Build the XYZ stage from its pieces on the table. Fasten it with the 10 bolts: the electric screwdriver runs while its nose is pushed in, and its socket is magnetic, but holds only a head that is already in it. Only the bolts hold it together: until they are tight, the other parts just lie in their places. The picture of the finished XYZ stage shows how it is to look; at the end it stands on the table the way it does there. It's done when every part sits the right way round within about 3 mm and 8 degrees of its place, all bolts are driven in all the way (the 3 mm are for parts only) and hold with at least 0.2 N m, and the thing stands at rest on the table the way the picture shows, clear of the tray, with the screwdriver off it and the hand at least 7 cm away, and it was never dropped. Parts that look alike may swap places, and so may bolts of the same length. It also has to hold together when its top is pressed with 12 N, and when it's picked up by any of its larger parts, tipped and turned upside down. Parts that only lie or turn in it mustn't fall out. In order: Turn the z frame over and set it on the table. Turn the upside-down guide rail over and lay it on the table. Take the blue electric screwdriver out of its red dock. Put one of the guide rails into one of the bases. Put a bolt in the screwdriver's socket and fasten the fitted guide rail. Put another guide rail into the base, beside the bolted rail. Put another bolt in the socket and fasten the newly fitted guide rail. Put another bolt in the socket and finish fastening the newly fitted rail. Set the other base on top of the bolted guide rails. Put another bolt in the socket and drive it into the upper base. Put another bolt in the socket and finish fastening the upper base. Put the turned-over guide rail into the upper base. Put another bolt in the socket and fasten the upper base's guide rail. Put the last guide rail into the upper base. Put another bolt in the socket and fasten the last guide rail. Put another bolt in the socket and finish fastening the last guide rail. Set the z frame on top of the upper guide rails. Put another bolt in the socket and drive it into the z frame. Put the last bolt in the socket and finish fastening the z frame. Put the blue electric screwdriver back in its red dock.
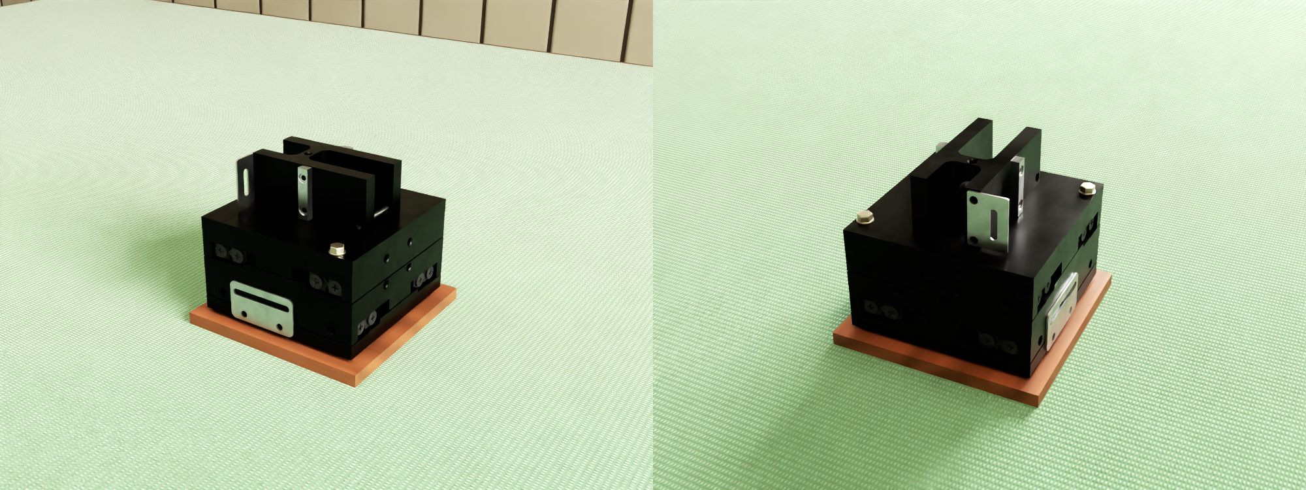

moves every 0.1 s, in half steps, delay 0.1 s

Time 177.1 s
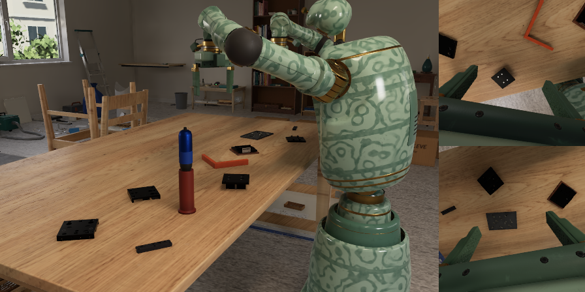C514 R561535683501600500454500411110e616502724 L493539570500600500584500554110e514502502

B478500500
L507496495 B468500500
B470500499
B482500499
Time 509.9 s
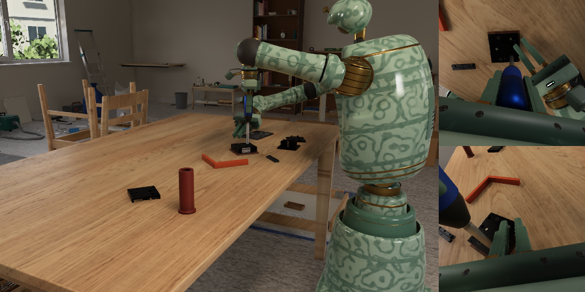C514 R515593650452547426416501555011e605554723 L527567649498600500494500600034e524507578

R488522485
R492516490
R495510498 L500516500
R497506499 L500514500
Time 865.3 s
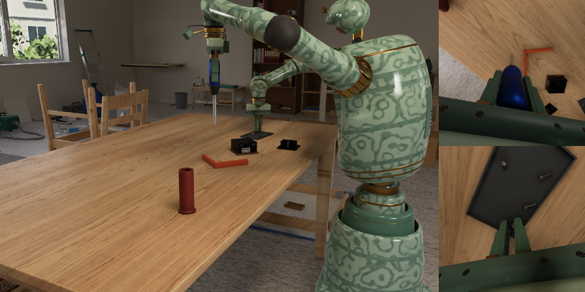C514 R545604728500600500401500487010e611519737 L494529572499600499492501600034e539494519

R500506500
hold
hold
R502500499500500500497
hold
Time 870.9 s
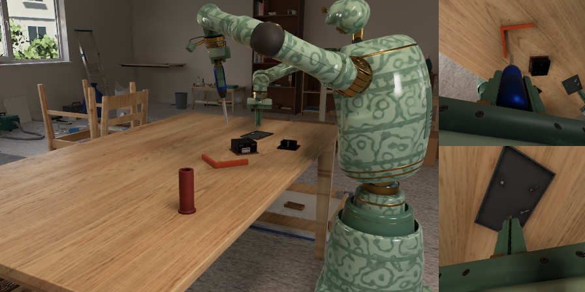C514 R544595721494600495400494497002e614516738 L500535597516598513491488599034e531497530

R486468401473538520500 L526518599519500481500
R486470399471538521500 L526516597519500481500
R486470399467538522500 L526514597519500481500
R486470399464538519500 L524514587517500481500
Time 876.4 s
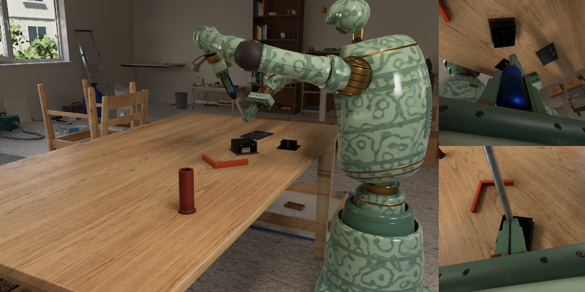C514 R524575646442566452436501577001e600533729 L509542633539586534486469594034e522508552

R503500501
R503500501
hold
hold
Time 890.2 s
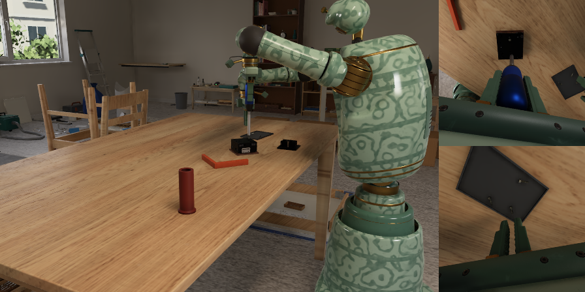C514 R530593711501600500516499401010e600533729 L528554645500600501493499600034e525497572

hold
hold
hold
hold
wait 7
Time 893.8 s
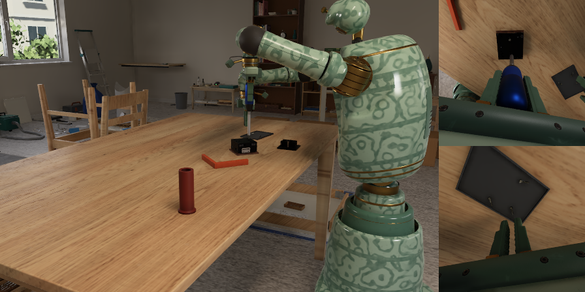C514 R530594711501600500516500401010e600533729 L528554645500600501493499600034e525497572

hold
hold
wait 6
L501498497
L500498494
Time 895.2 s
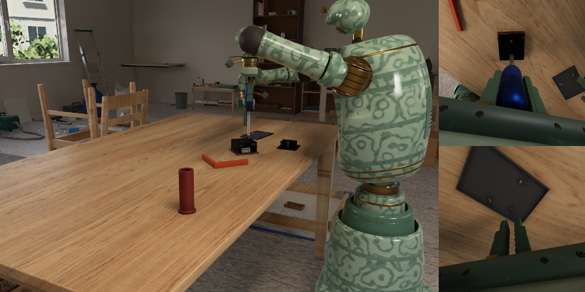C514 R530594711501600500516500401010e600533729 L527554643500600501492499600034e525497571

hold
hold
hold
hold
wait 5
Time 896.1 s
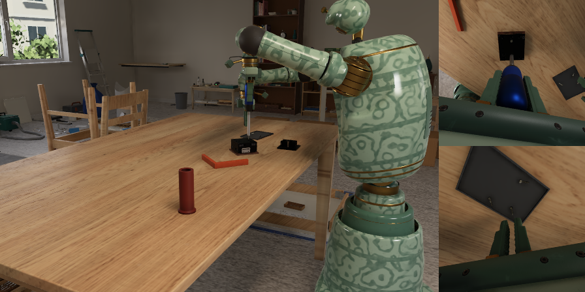C514 R530594711501600500516500401010e600533729 L527555643500600501493499600034e525498571

hold
hold
hold
hold
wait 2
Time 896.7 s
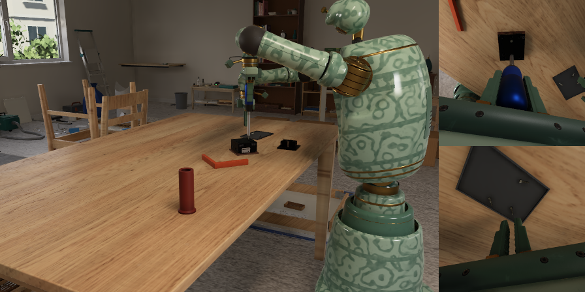C514 R530594711501600500516500401010e600533729 L527555643500600501493499600034e525498571

hold
hold
hold
hold
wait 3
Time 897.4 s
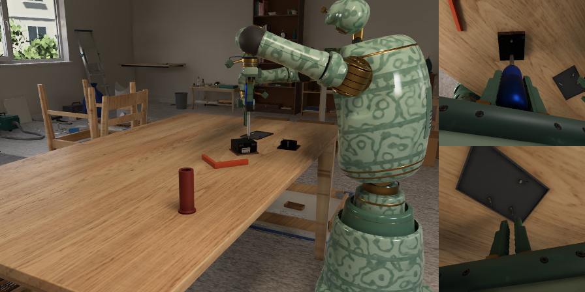C514 R530594711501600500516500401010e600533729 L527555643500600501493499600034e525498571

hold
hold
hold
hold
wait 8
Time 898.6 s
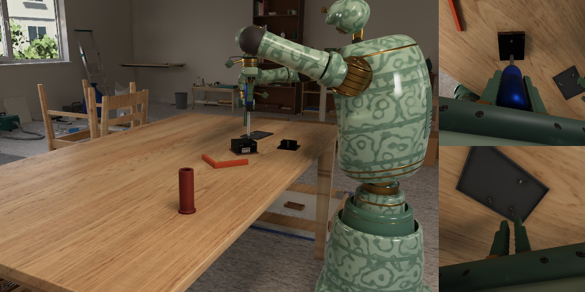C514 R530594711501600500516500401010e600533729 L527555643500600501493499600034e525498571

hold
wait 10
L500498500
hold
L500500500
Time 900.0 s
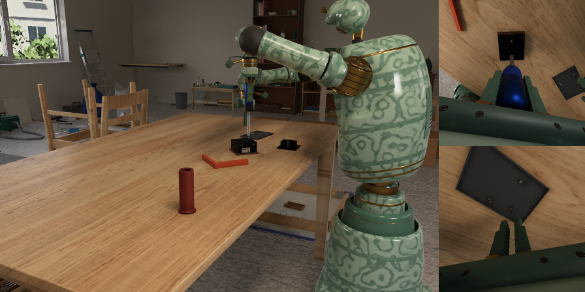C514 R530594711501600500516500401010e600533729 L527555644500600501493499600034e525498571

L500502500
L501502497
L501502497
L502504499
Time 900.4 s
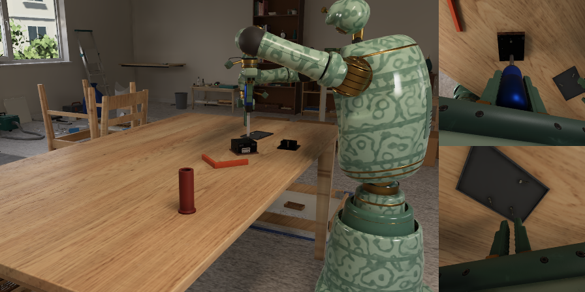C514 R530594711501600500516500401010e600534729 L527556644500600501493499600034e525498571

L502504499
L502504499
L502504499
L502496499
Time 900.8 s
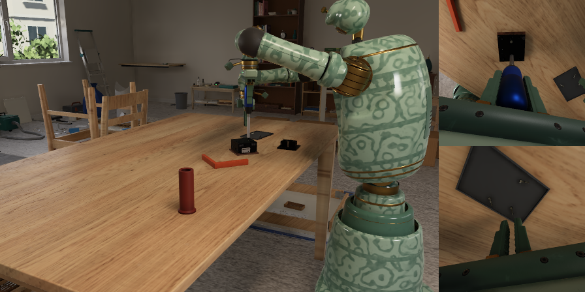C514 R530594711501600500516500401010e600533729 L527557643500600501493499600034e525499571

hold
hold
hold
hold
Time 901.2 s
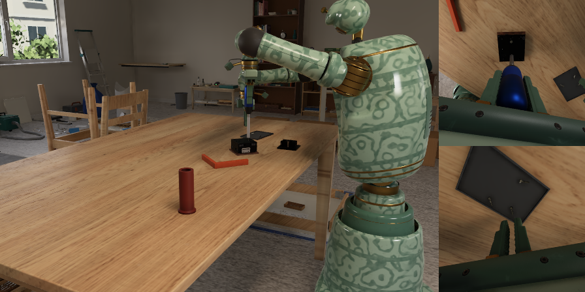C514 R530594711501600500516500401010e600534729 L527557644500600501493499600034e525499571

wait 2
L502498499
L501498502
L500500500
hold
L499500498
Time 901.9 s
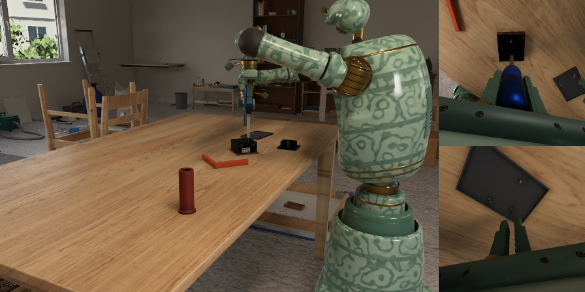C514 R530593711501600500516500401010e600533729 L527557644500600501493499600034e525499571

L501498497
L503498497
L503500497
L504500499
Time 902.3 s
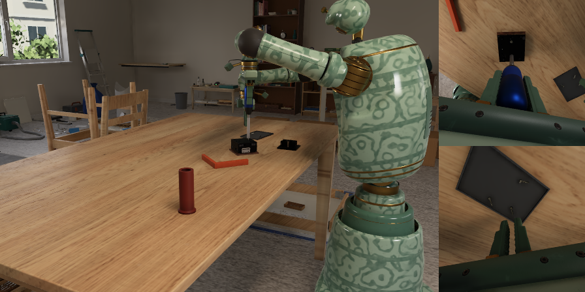C514 R530594711501600500516500401010e600533729 L527557643500600501493499600034e525499571

hold
L504498501
L503500501
hold
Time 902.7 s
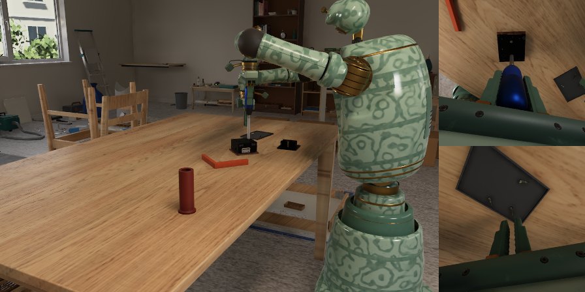C514 R530594711501600500516500401010e600533729 L527558643499600501493499600034e524499571

L501500502
hold
L499500498
hold
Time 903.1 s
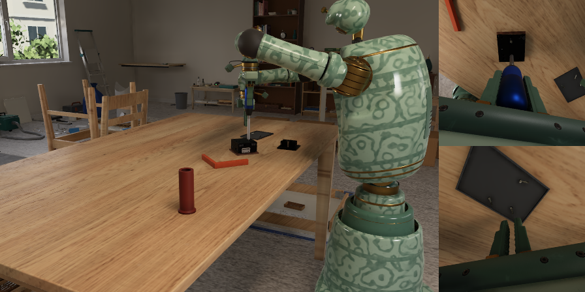C514 R530594711501600500516500401010e600533729 L527559644500600500493500600034e524500572

hold
hold
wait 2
L502498499
L502504499
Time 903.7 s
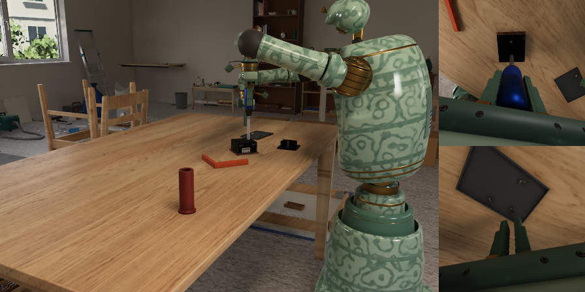C514 R530594711501600500516500401010e600533729 L527559644500600501493499600034e524500571

L502508499
L502512499
L499514498
L499512498
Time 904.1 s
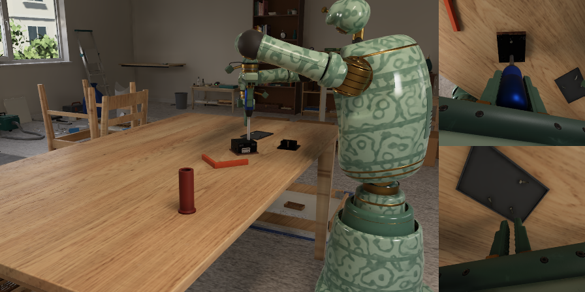C514 R530593711501600500516500401010e600533729 L527560644499600501493499600034e524501571

L500512500
hold
L500514500
hold
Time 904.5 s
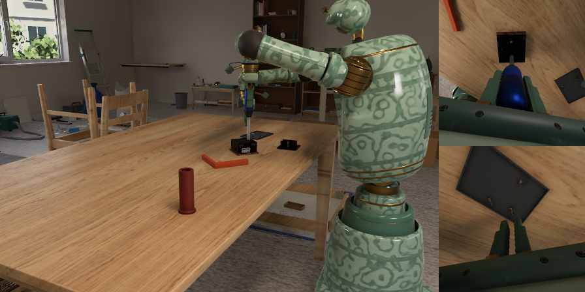C514 R530593711500600500516500401010e600534729 L527560644499600501493499600034e524501571

L499516498
hold
hold
hold
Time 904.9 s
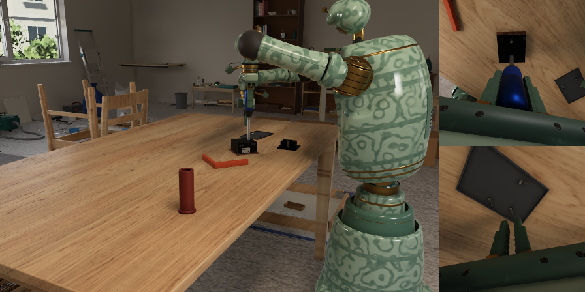C514 R530593711500600500516500401010e600534729 L527560644499600501493499600034e524501571

hold
hold
hold
L500516500
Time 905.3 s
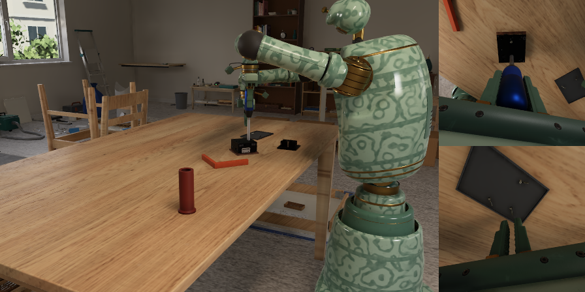C514 R530593711500600500516500401010e600534729 L527560644500600501493499600034e524501571

hold
hold
hold
hold
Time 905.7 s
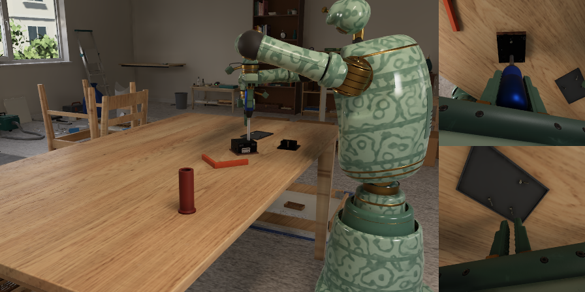C514 R530593711500600500516500401010e600534729 L527561644499600501492499600034e524501571

L499516498
hold
hold
hold
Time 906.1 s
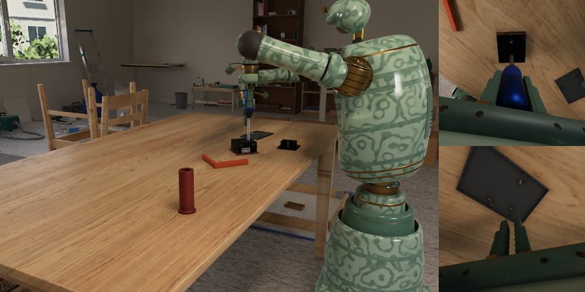C514 R530593711500600500516500401010e600534729 L527561644499600501493499600034e524501571

L500516500
hold
hold
hold
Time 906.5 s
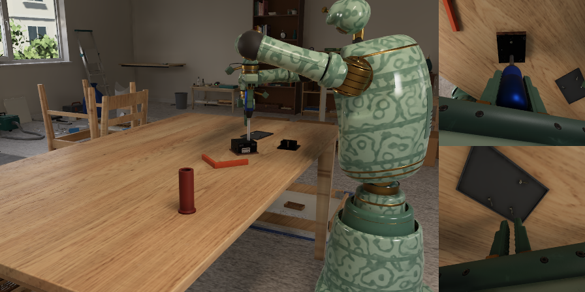C514 R530593711500600500516500401010e600534729 L528561644499600501492499600034e524501571

L499516498
hold
hold
L500516500
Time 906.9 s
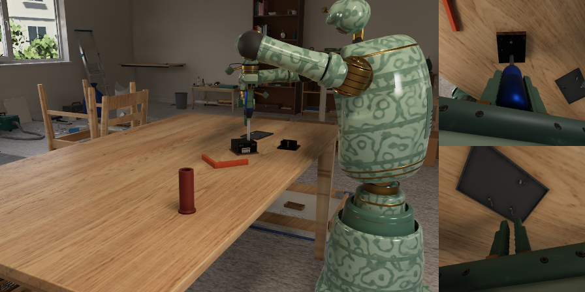C514 R530593711500600500516500401010e600533729 L527561643499600501493499600034e524501571

hold
hold
L499516498
hold
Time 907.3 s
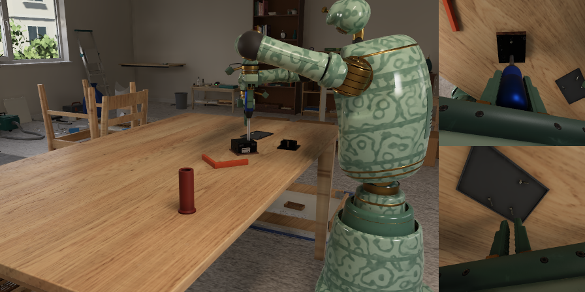C514 R530593711500600500516500401010e600533729 L528561644499600501493499600034e524501571

hold
L500516500
hold
L500518500
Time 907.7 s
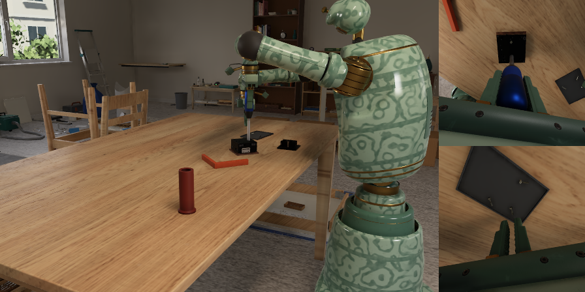C514 R530593711500600500516500401010e600533729 L528561644499600501493499600034e524501571

hold
L499516498
hold
hold
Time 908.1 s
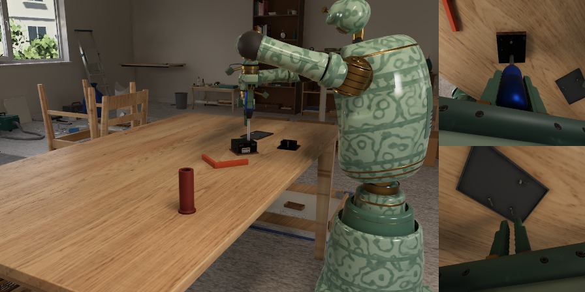C514 R530593711500600500516500401010e600533729 L528561644499600501493499600034e524502571

L500516500
hold
hold
L499518498
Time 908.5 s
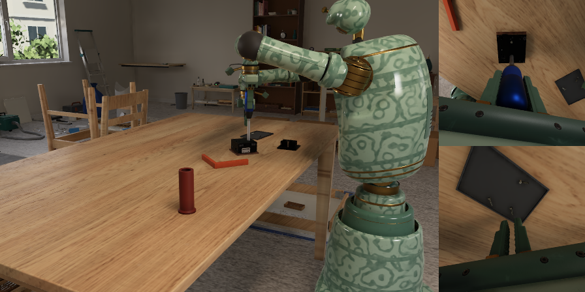C514 R530593711500600500516500401010e600533729 L528562644499600501492499600034e524502571

L499518498500502500500
hold
hold
Le489536500
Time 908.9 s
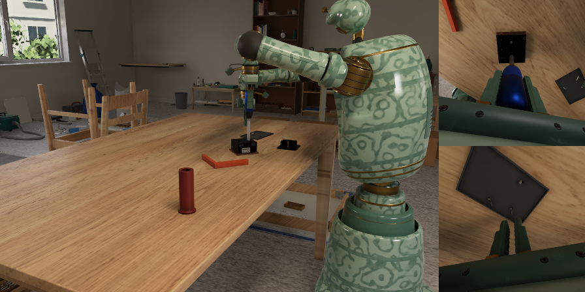C514 R530593711500600500516500401010e600533729 L528562644499600501493499600034e524502571

hold
hold
hold
hold
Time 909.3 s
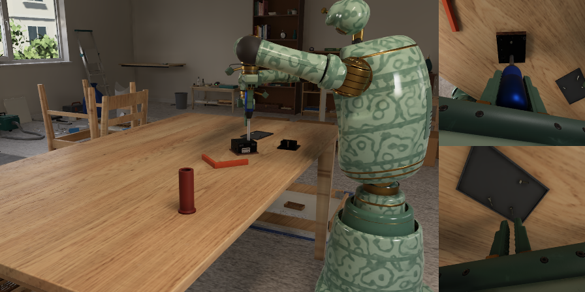C514 R530593711500600500516500401010e600534729 L528562644499600501493499600034e523505571

hold
hold
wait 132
R500504500 L499516498
R503510501 L499512498
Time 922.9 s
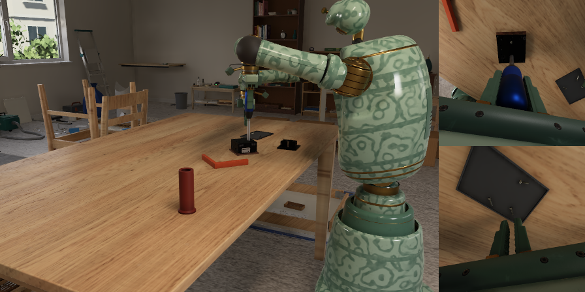C514 R530593711500600500516500401010e600534729 L528562644499600501493499600034e523505571

R504516501 L499508498
R509522501 L499502498
R508526499 L499488498
R508528499 L499476498
